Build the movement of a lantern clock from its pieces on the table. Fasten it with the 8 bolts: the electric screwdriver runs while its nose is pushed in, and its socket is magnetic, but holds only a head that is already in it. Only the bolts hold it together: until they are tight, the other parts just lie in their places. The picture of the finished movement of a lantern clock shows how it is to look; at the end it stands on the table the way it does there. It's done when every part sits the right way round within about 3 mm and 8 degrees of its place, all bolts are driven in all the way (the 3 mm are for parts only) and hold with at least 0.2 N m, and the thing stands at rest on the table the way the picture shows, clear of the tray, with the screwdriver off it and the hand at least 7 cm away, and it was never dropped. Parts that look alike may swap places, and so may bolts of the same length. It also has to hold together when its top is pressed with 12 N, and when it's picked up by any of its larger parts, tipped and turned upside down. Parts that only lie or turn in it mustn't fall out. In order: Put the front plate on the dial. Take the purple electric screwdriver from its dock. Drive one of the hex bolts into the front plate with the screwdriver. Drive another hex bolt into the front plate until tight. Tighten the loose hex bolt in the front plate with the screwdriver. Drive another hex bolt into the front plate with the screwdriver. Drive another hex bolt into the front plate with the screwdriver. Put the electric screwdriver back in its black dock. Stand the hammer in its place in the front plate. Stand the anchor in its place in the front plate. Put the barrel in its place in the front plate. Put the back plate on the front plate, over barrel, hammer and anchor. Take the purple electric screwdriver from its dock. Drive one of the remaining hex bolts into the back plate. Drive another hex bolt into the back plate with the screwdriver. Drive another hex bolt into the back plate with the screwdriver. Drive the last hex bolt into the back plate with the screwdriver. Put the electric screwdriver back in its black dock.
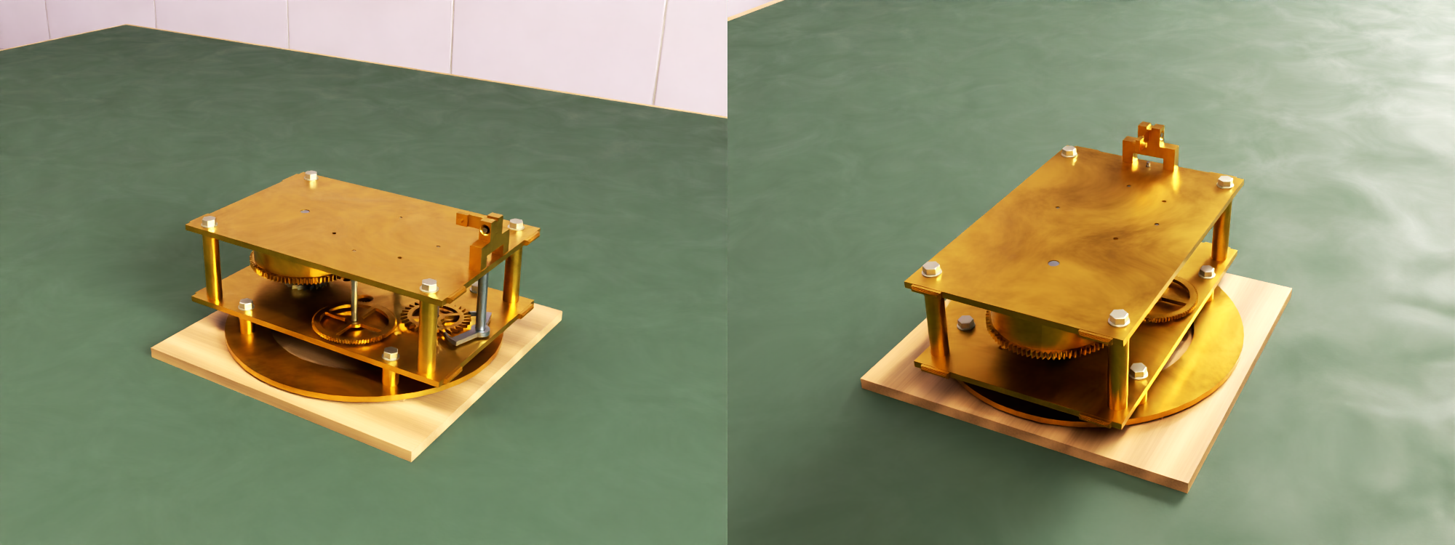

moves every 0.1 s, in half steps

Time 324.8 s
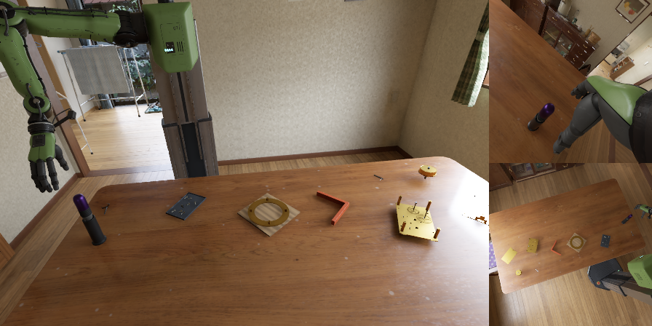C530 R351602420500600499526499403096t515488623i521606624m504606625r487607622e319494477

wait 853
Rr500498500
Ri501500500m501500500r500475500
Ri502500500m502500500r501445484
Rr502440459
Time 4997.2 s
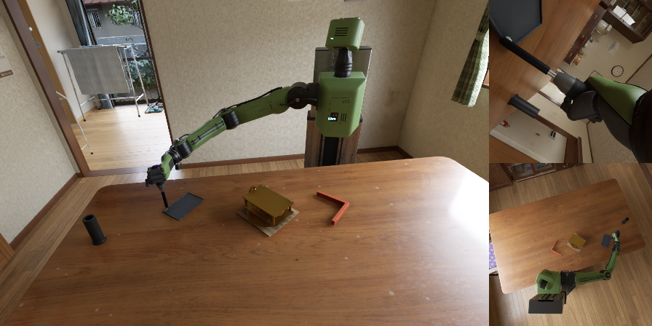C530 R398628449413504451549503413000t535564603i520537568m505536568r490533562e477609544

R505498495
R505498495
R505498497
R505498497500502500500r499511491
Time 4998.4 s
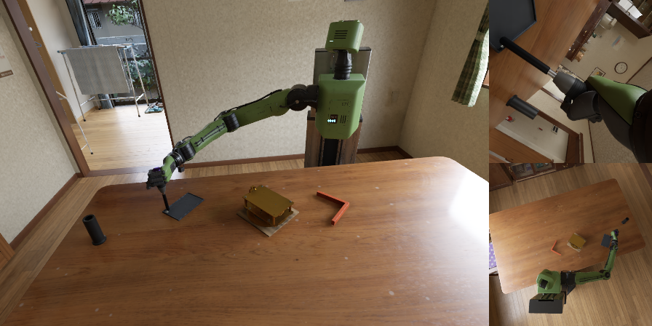C530 R400628445410504456544503410000t535564603i520537568m506536568r491533562e478612543

R506490499
R502486500
R498480499500508498500m499511491
R495480495500518498500
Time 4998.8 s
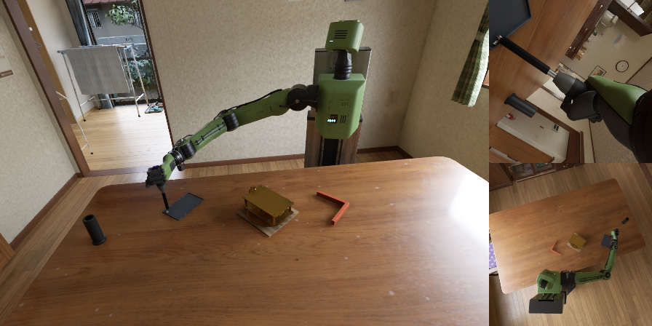C530 R399625444409504459541503409000t535564603i520537568m505536568r491533562e477611543

R495482495500518500500
R497490497502512500500
hold
Re501498498
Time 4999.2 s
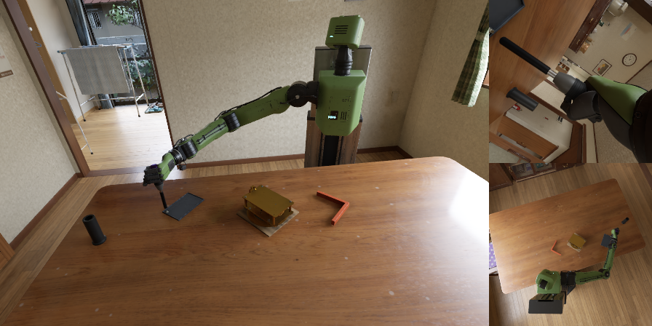C530 R399623444406504466534503406000t535564603i520537568m505536568r491533562e478611541

Re497504505
Rm500511491e492506508
Re492504508
Re492504508
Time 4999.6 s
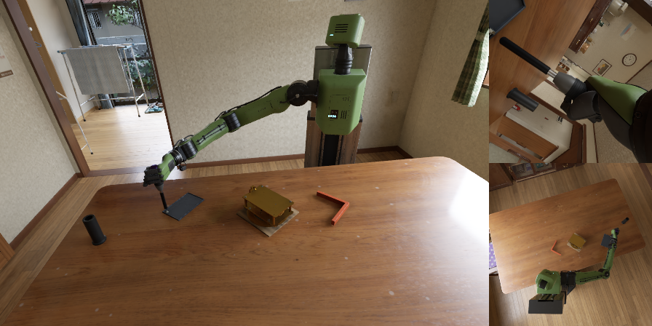C530 R399624444406504466534503406000t535564603i520537568m505536568r491533562e479611541

Re494504508
Re494504508
Re494504508
Re494504508
Ri500509488e494504508
Re494504508
Re494504508
Ri501509488
Rr500511491
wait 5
Rr499511491
hold
hold
hold
Ri502509488
Rm501511491r498511492
hold
hold
Rm500511491
hold
hold
Ri501509488
hold
Rr499511491
Rm499511491
hold
hold
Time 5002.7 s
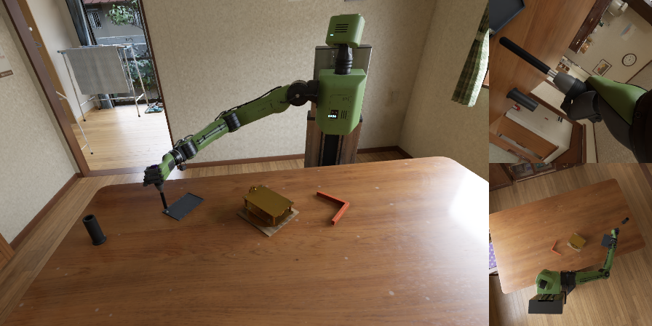C530 R399624444406504466534503406000t535564603i520537568m506536568r491533562e479611541

hold
hold
hold
hold
Ri501509488m500511491
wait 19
Rm501511491
hold
hold
Rm500511491
hold
hold
hold
hold
hold
hold
Rm499511491
hold
hold
hold
hold
Rr500511491
Rm500511491
hold
hold
Rr499511491
hold
hold
hold
hold
Rr498511491
hold
hold
hold
hold
hold
hold
hold
hold
hold
hold
hold
hold
hold
hold
Rr499511491
hold
Rm501511491
hold
hold
hold
Rm500511491
hold
hold
hold
Rm499511491
hold
hold
hold
hold
hold
hold
Ri501509489
hold
Rr500511492
hold
hold
hold
Rm500511491
Rr499511491
hold
hold
Rr498511491
hold
hold
Ri501509488
hold
hold
hold
hold
hold
hold
hold
hold
hold
hold
Rr499511491
hold
Rm501511492
hold
hold
Rm500511491
hold
hold
hold
hold
hold
hold
Rm499511491
hold
hold
hold
hold
hold
hold
Rm500511491
hold
hold
hold
hold
hold
hold
hold
hold
Rr500511491
hold
hold
hold
Rr499511491
hold
hold
hold
hold
Rr498511491
hold
hold
hold
hold
hold
Rm501511491
hold
hold
Rm500511491
hold
hold
Rr499511491
hold
hold
hold
Rm499511491
hold
hold
hold
hold
hold
Rm500511491
hold
hold
R504496499
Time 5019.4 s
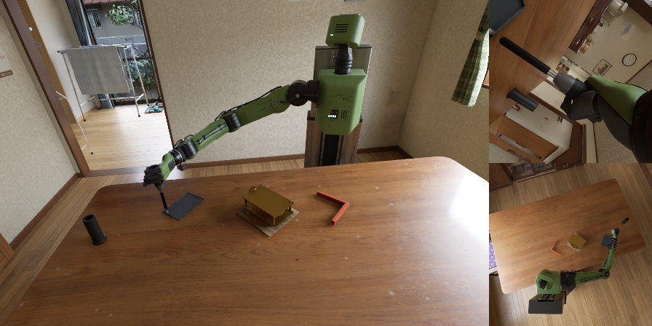C530 R399624444406504466534503406000t535564603i520537568m505536568r491533562e479611541

R507496496502500501500
R511496493506498507500
R516496492509494512500
R524494488513492517500
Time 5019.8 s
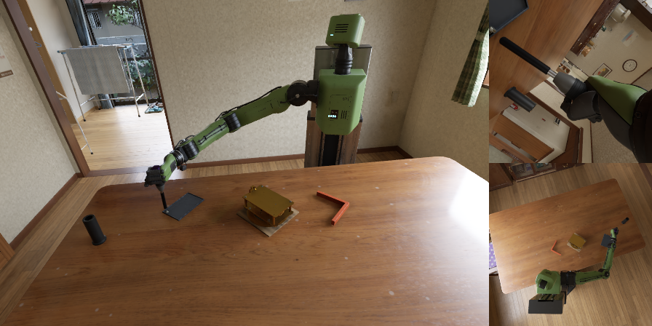C530 R401623442407498464536510407000t535564603i520537568m505536568r491533562e479612541

R529492484516492523500
R534496481517492527500
R536500480517490527500
R539504482519490526500i502509488
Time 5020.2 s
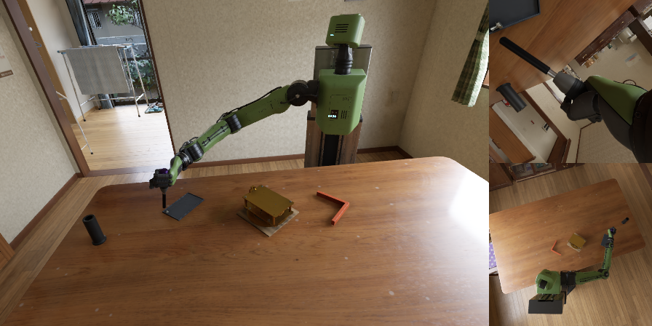C530 R408622438411485457538528412000t535564603i520537568m505536568r491533562e480613541

R539504484520490528500e507512502
R541508483518490529500
R541516483518490529500
R541510483518490529500
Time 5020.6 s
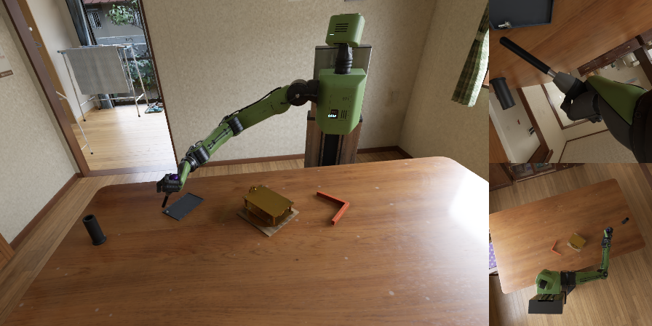C530 R416624434419472449535547419000t535564603i520537568m505536568r491533562e482617541

R545516484518492529500
R547516484518492530500
R547520484516490531500
R545522484516490529500i501509488
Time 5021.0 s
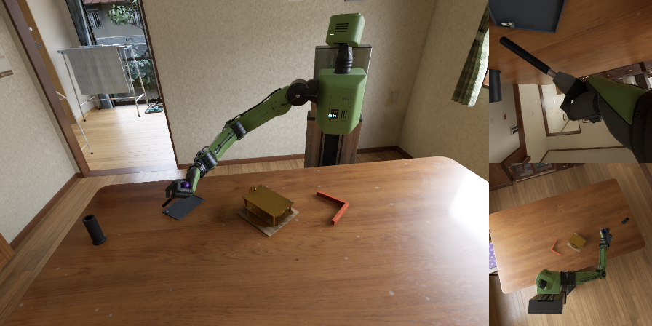C530 R426627429430462440528563427000t535564603i520537568m505536568r491533562e485622541

R546522486516492529500
R548520488516492531500
R550518487516492531500m501511491
R548516488514492529500
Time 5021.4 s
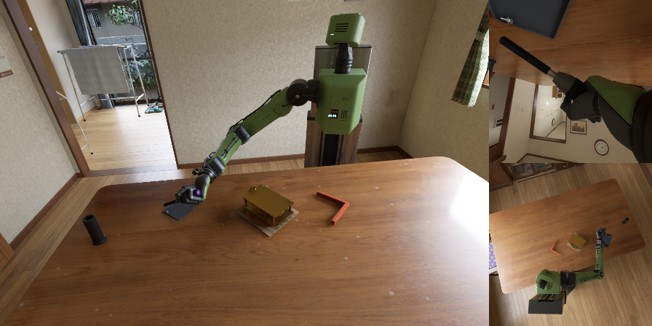C530 R437631426442454433516575436000t535564603i520537568m506536568r491533562e489629540

R543516489513492526500
R535512493510494522500m500511491e513520501
R530510494509496518500
R520508497507498511500
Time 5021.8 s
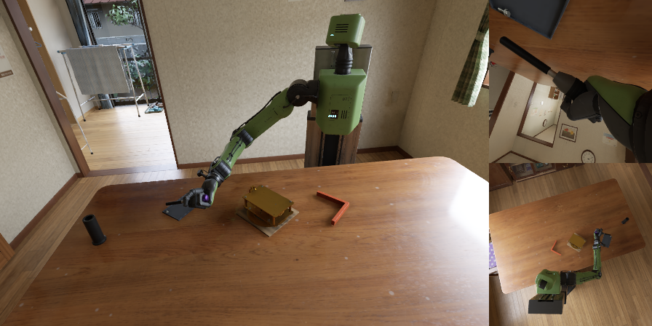C530 R444634424452450428506580441000t535564603i520537568m506536568r491533562e492634540

R512500499504498507500
R508500500i501509488
Rm499511491
hold
hold
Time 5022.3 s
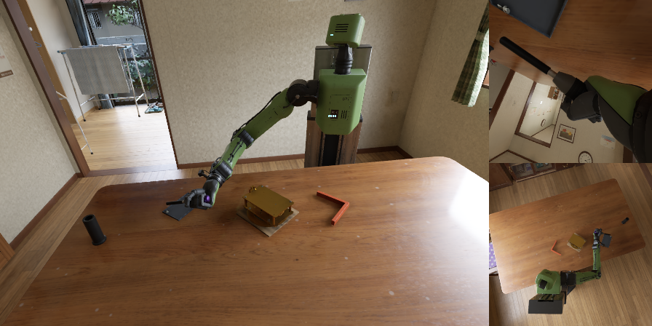C530 R445634423453450427505581441000t535564603i520537568m505536568r491533562e493634540

hold
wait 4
R502506501m500511491
R502520501e499520502
R500534502e497536503
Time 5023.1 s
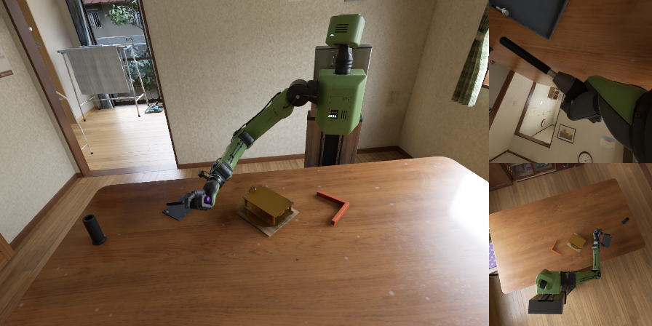C530 R445636423454450427504581442000t535564603i520537568m505536568r491533562e493636539

R500538502i500509488e495540505
R500526502
R502510501
R502500501502500501500
